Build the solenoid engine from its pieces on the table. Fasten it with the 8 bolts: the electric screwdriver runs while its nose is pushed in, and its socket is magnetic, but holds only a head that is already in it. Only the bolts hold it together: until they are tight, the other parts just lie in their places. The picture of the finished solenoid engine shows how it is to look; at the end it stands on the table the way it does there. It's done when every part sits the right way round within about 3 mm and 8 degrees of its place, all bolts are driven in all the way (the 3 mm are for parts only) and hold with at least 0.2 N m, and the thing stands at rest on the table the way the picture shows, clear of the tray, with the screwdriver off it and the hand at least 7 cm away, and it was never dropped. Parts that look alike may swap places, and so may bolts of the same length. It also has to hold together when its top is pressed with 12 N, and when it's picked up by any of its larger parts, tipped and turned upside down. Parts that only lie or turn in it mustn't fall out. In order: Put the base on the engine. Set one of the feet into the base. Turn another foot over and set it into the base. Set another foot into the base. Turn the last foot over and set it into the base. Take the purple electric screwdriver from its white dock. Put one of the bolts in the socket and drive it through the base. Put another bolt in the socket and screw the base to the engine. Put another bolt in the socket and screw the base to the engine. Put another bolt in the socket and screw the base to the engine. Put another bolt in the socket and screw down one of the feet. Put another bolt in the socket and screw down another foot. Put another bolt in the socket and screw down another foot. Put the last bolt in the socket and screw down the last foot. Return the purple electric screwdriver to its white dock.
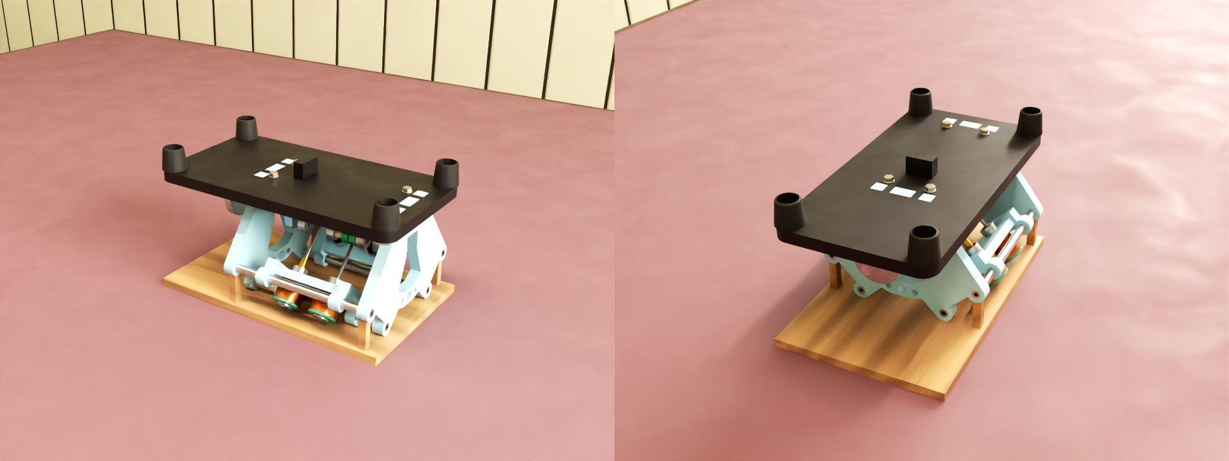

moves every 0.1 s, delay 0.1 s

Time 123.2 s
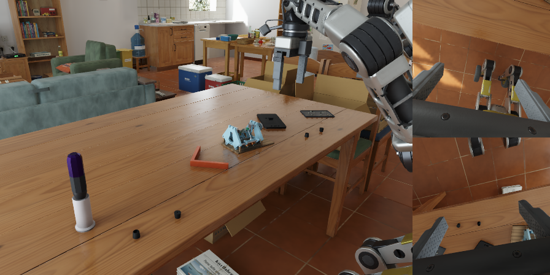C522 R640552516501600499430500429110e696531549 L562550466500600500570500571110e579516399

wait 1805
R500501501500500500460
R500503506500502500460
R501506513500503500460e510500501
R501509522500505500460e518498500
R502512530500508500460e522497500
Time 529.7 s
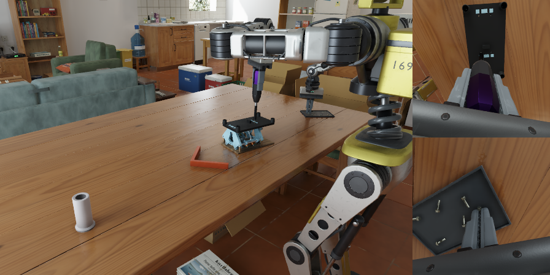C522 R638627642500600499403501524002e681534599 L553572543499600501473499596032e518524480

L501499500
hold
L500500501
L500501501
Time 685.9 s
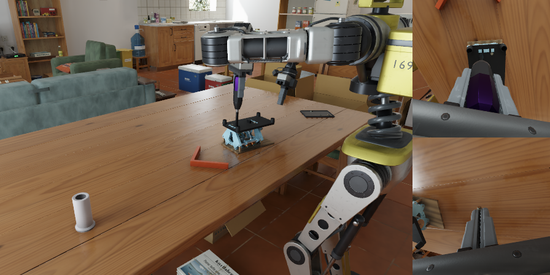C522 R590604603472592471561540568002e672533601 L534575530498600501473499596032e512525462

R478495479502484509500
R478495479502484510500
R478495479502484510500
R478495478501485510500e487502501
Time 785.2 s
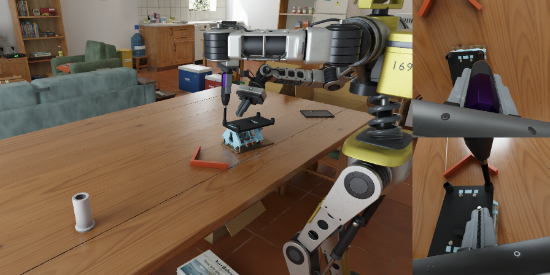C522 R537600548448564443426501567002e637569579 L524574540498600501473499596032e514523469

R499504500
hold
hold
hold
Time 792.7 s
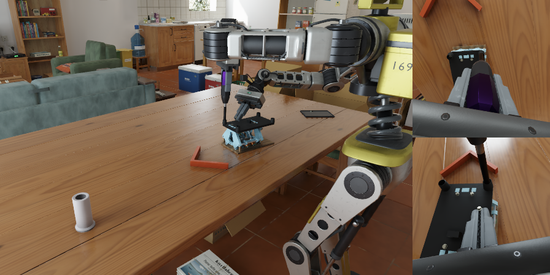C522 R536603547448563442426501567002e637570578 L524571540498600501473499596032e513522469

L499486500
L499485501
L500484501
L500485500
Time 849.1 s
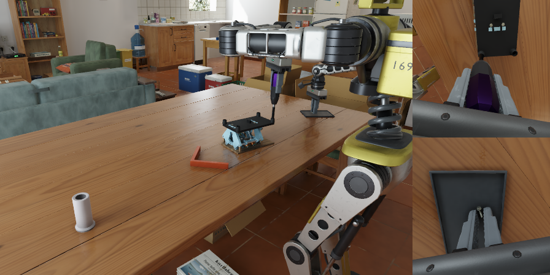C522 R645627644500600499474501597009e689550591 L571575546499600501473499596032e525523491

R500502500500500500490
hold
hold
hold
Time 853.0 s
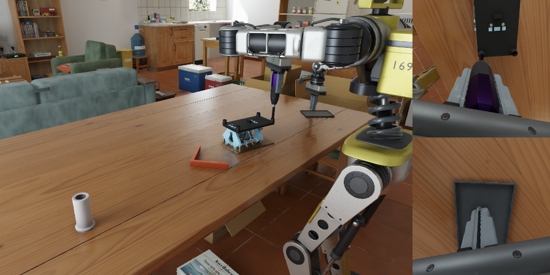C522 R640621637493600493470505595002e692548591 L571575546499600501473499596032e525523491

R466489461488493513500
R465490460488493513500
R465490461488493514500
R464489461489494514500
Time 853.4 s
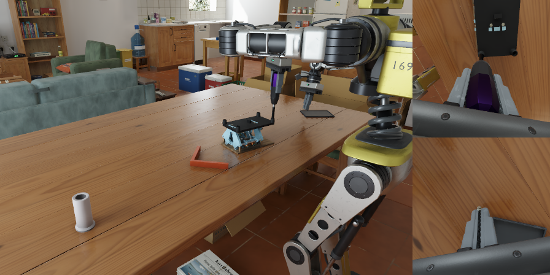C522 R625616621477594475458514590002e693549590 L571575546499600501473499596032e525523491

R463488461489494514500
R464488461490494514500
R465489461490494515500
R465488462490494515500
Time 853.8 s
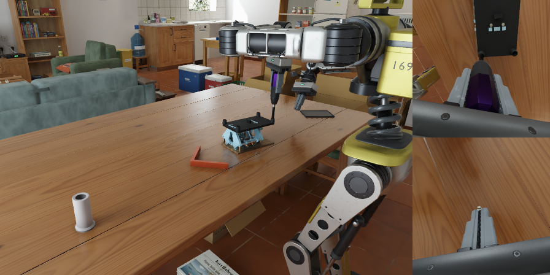C522 R609611603461582458447517583002e691553588 L571575546499600501473499596032e525523491

R465488462490494516500
R465488463491495516500e489522491
R465487463491496516500
R466487463491496516500
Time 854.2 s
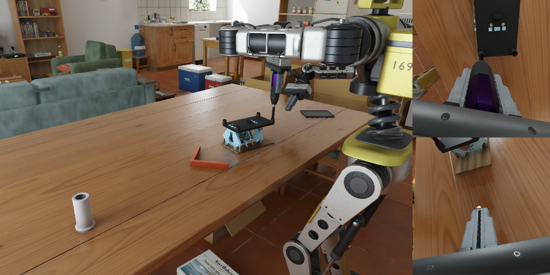C522 R594605587448564443436515575002e687561586 L571575546499600501473499596032e525523491

R466487463491496516500
R467487462491497516500
R467487464492497516500
R469491466493498514500
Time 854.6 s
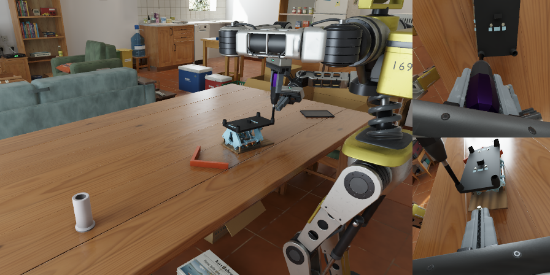C522 R579600570439542433429508570002e680571580 L571575546499600501473499596032e525523491

R473497470494499511500
R479504476496499508500
R485509483
R490510491500500501500
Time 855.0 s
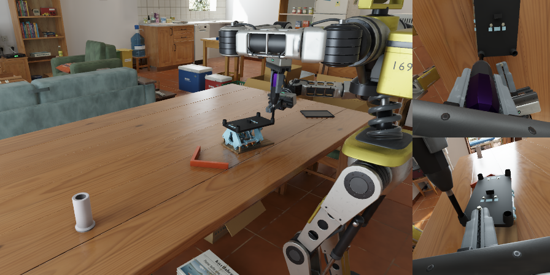C522 R567598557435524428426501567002e672579574 L571575546499600501473499596032e525523491

R495508496
R498505499500500500500
R500503500
hold
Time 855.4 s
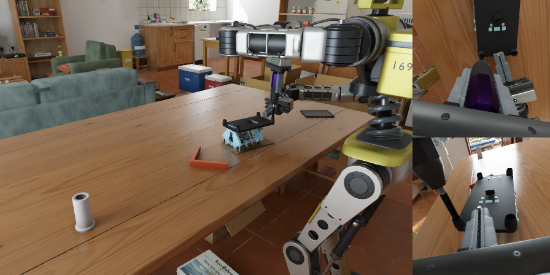C522 R564601554435524428426500567002e669581572 L571575546499600501473499596032e525523491

hold
hold
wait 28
R499501500
R499502500
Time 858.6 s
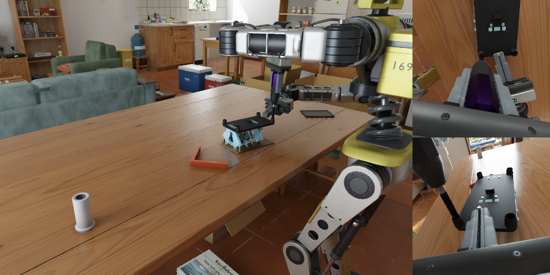C522 R565602555435524428426500567002e669581572 L571575546499600501473499596032e525523491

R500504500
R500505500
R500505500
L499501500
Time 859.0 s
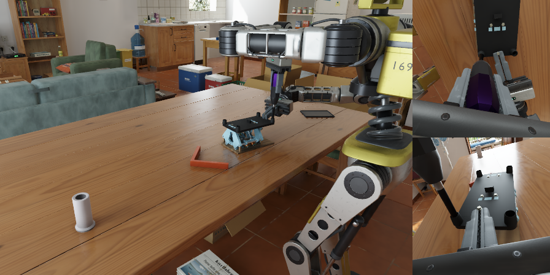C522 R564603554435523428426500567002e669581571 L571575546499600501473499596032e525523491

R500503501 L499498500
L499495500
L499492500
L500488500
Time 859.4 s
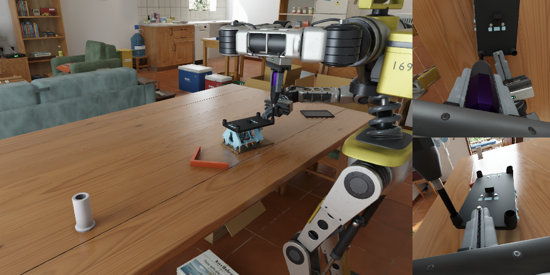C522 R564603554435523428426500567002e668581571 L571574546499600501473499596032e525523491

L500486500
L500485500
L500482500
L500480500
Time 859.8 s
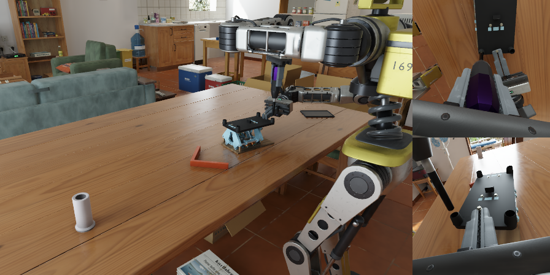C522 R564603554435523428426500567002e668581571 L571567546499600501473499596032e525520491

L499481504
R500501502 L496482510
R500497505499500501500 L493486517
R501493509498500503500 L489490527
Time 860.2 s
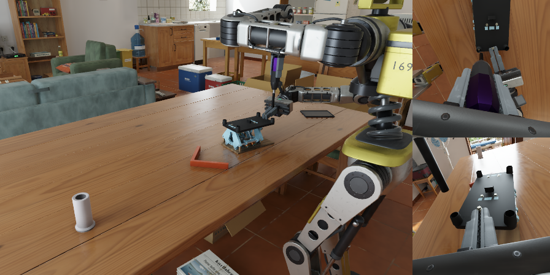C522 R564603555435523428426500567002e668581571 L570560549499600501473499596032e526516492

R501489510496500504500 L487495529
R501489512495500504500 L489499524
R500490511496500504500 L493502516
R500492507497500503500 L497504508
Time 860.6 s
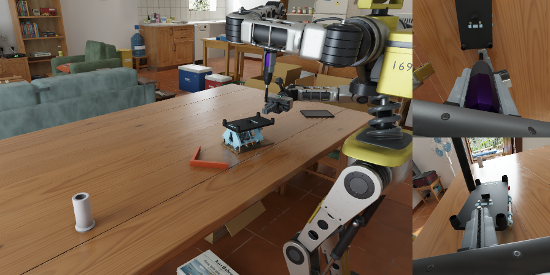C522 R565599560434515427426500567002e668581572 L565558560499600500473499596032e530514497

R500495504 L500504502
R499497502 L500503500
L500502500
hold
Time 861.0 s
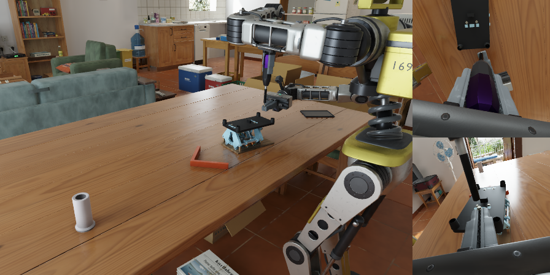C522 R565596562433512426426500567002e667581572 L565560561499600501473499596032e531515498

hold
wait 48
L500500500
L501502500
L501505501
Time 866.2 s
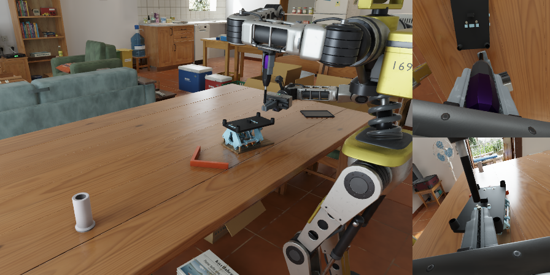C522 R565597561433512426426500567002e667581572 L565561561499600501473499596032e531515498

L501505501
L500505500
L500506500
L500506500
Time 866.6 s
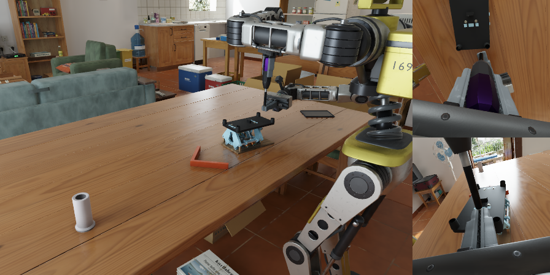C522 R565597561433513426426500567002e667581572 L565563561499600501473499596032e531517499

R500497500 L500508500
L500507500
L500503499
L500499500
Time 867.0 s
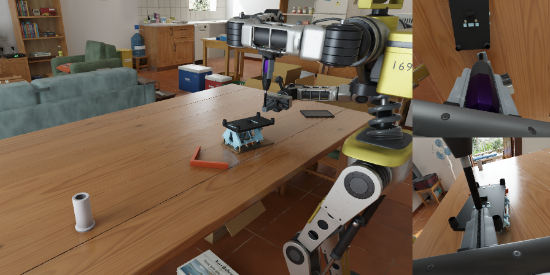C522 R565597561433513427426500567002e667580572 L565565561499600501473499596032e531518499

L500497500
L500498500
L500499500
hold
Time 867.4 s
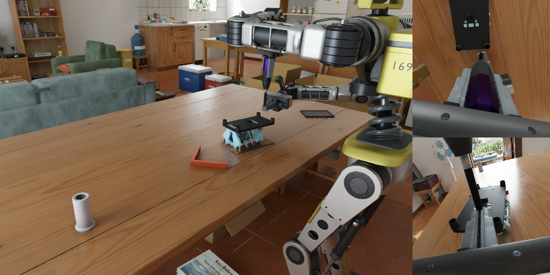C522 R565596561433512426426500567002e667580572 L565563561499600501473499596032e531517499

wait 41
R500500499500500500514
R500500499500500500508
hold
hold
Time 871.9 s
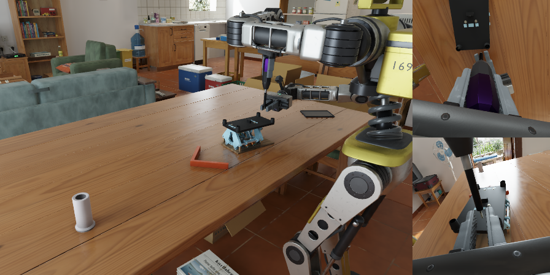C522 R565596561433512426426500567010e667581572 L565564561499600501473499596032e531517499

hold
R501500501
R502500502
R505498505 L499499500
R508497509 L497499501
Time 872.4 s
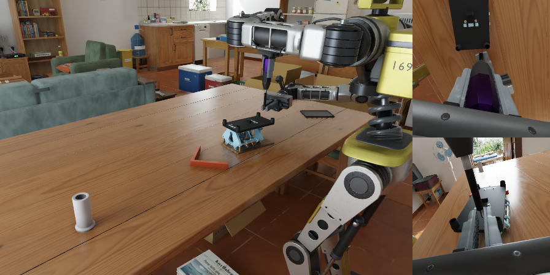C522 R565596562433512426426500567010e667580572 L565564561499600501473499596032e531517499

R512495513 L493501502
R514495516 L490504504
R513496514 L490506504
R509498510 L491509504
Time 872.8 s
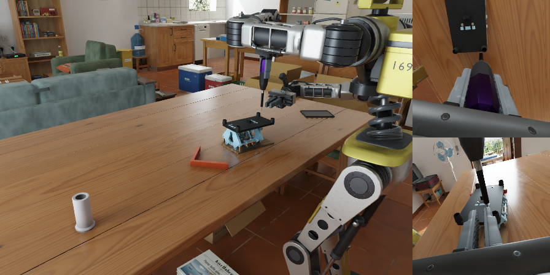C522 R570594568433512427426500567010e670579574 L562565563499600501473499596032e530517498

R504499505 L494509503
L498507501
L500505499
hold
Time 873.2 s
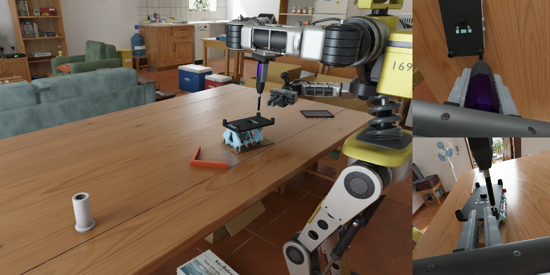C522 R572594570433512427426500567010e672578575 L560569563499600501473499596032e530519498

L501500500
hold
hold
hold
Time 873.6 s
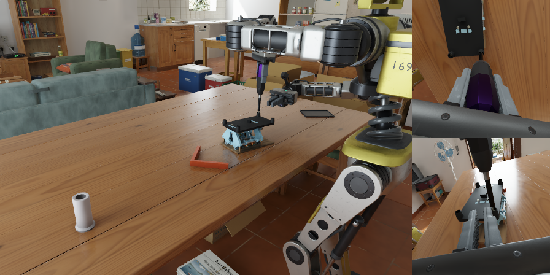C522 R572594570433512426426500567010e672578575 L560570563499600501473499596032e530520498

hold
hold
hold
hold
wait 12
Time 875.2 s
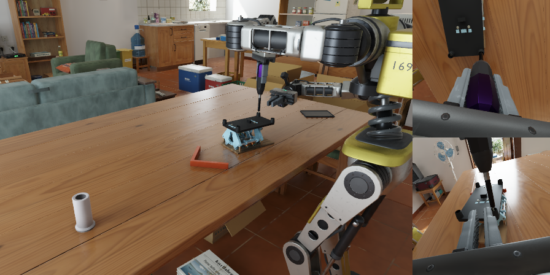C522 R572594570433512426426500567010e672578575 L560569563499600501473499596032e530520498

hold
hold
hold
hold
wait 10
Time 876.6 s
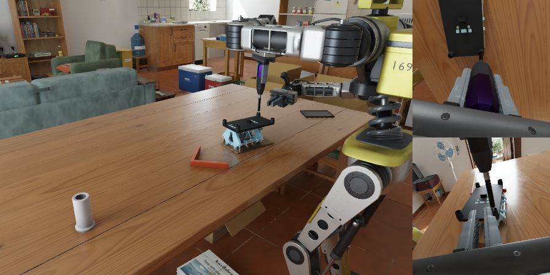C522 R572594570433512426426500567010e672578575 L560569563499600501473499596032e530520498

hold
hold
hold
hold
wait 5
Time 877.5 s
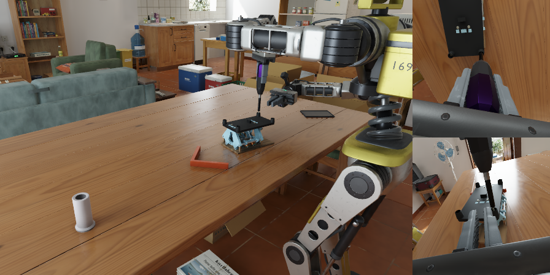C522 R572594570433512426426500567010e672578575 L560569563499600501473499596032e530520498

hold
hold
hold
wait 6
L500502500
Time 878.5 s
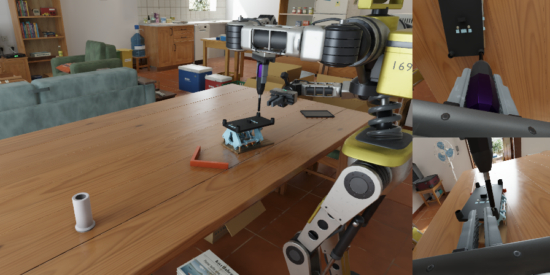C522 R572594570433512426426500567010e672578575 L560569563499600501473499596032e530520498

L500504500
hold
L500500500
hold
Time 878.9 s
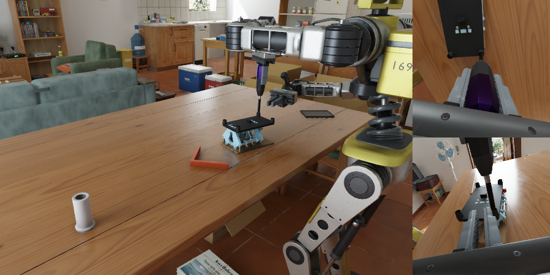C522 R572594570433512426426500567010e672578575 L560571563499600501473499596032e530521498

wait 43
L500500500
L500501500
L500502500
hold
L501501500
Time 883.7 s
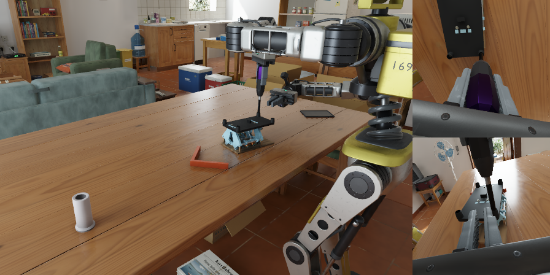C522 R572594570433512426426500567010e672578575 L560572564499600501473499596032e530521498

L500501501
L499500501
hold
L500500498
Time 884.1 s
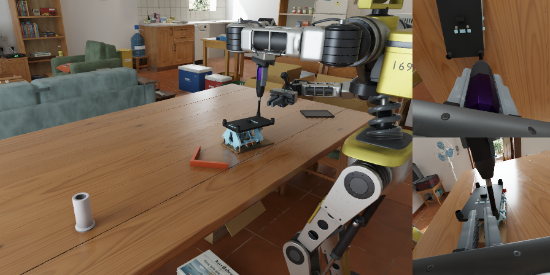C522 R572594570433512426426500567010e672578575 L560572564499600500473499596032e530521498

L501500498
L502500501
L501500502
L499500501
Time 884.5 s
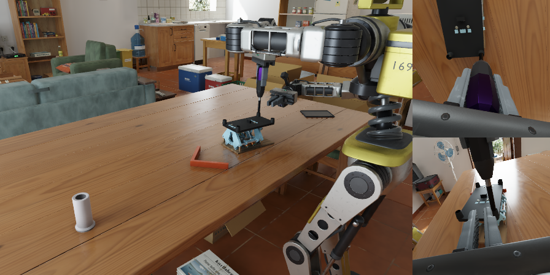C522 R572594570433512426426500567010e672578575 L560572564498600501473499596032e530521498

L498501500
L499501500
L500502500
hold
